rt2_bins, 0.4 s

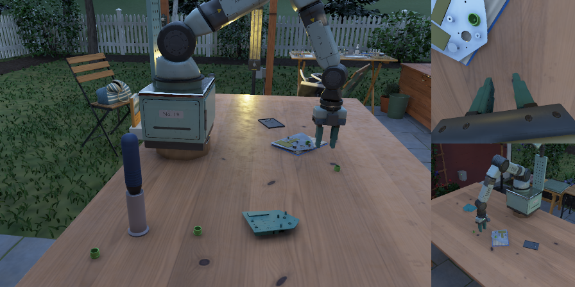R 486 -25 821, -1 1 -100, 100 8 -1, 36. Camera 261 -1102 1241, -12 92 -38, 99 13 0

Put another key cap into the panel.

0 148 79 127 129 127 175 157
